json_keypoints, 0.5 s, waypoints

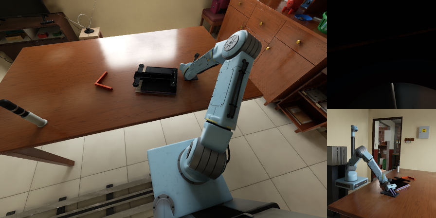R 691 -215 18, 75 -43 -50, 50 87 0, 11. Base. Camera 8 168 621, 52 -13 -84, -24 -97 0
{"arm": {"points": [601.5, -162.9, 78.2, 683.9, -228.0, 18.0, 699.1, -201.5, 18.0]}, "base": [0.0, 0.0, 0.000]}

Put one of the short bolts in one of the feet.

{"arm": {"points": [603.4, -164.6, 74.2, 685.9, -229.6, 14.1, 701.1, -203.1, 14.1]}, "base": [0.0, -0.5, 0.000]}
